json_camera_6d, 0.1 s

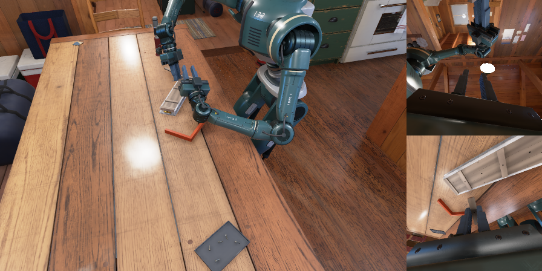R -121 -271 1257, 23 90 37, 51 -43 75, 13. L -60 -266 1077, -26 -87 42, -90 7 -42, 26. Base. Camera 822, 0 -72 -69
{"right": {"position": [-0.121, -0.271, 1.257], "rotation": [-0.831, -0.015, 0.556, 0.507, -0.434, 0.745], "gripper": 0.013}, "left": {"position": [-0.060, -0.266, 1.077], "rotation": [-0.339, 0.486, 0.806, -0.904, 0.068, -0.422], "gripper": 0.026}, "base": [0.000, 0.000, 0.000]}

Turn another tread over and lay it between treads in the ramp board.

{"right": {"position": [-0.132, -0.258, 1.292], "rotation": [-0.923, -0.123, 0.366, 0.367, -0.572, 0.734], "gripper": 0.009}, "left": {"position": [-0.060, -0.265, 1.077], "rotation": [-0.338, 0.486, 0.806, -0.904, 0.069, -0.421], "gripper": 0.026}, "base": [0.000, 0.000, 0.000]}
